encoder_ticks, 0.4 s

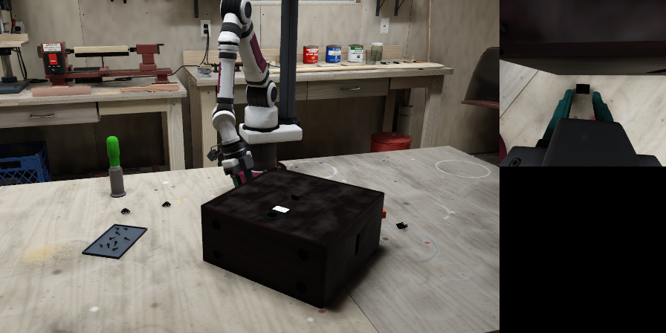R joints 39 29 140 57 25 -141, 251 -101 39, 22 25 -94, 57 -82 -8, 31. Camera 1333 -389 553, -91 24 -34, 26 97 0
2492,2381,3638,2697,2335,440,31

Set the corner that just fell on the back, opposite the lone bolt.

2488,2383,3650,2759,2323,335,31
